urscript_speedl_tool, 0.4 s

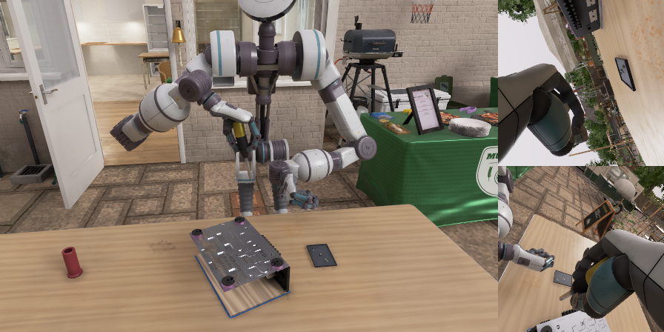R -22 400 1025, 14 99 -3, 98 -14 -17, 24, tips 21 34 153, 35 77 154, 8 80 154. L 260 654 1068, 87 16 -46, 44 16 89, 0, tips 24 -51 133, 28 -65 135, 9 -54 87. Base. Camera 782, 0 42 91, 100 1 0

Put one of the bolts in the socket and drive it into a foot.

speedl(in_tool([-0.044, -0.143, 0.142, -0.07, 0.04, -0.19]), a=5) # right
rq_move(234) # right
set_thumb([0.000, 0.000, 0.000]) # right
set_index([0.000, 0.000, 0.000]) # right
set_middle([0.000, 0.000, 0.000]) # right
speedl(in_tool([0.000, 0.000, 0.000, 0.00, 0.00, 0.00]), a=5) # left
rq_move(255) # left
set_thumb([0.000, 0.000, 0.000]) # left
set_index([0.000, 0.000, 0.000]) # left
set_middle([0.000, 0.000, 0.000]) # left
set_base([0.000, 0.000, 0.000])
